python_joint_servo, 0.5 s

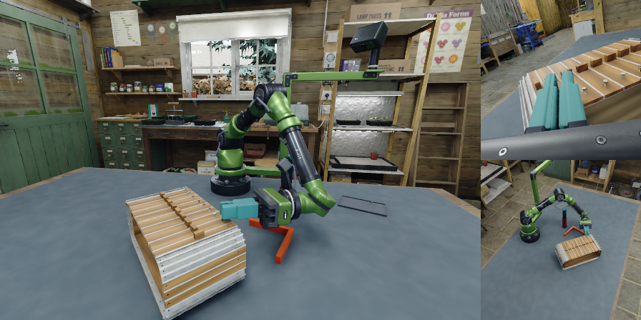R joints -38 54 1 90 -124 123 -76, 466 98 149, 44 -90 4, -90 -44 -5, 6. Camera 864 198 366, -95 -17 -26, -18 98 0
arm.servo_j([-0.662, 0.944, 0.010, 1.566, -2.171, 2.151, -1.320])
arm.gripper.move(0.006)

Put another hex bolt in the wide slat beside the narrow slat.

arm.servo_j([-0.662, 0.957, 0.011, 1.565, -2.183, 2.163, -1.304])
arm.gripper.move(0.000)
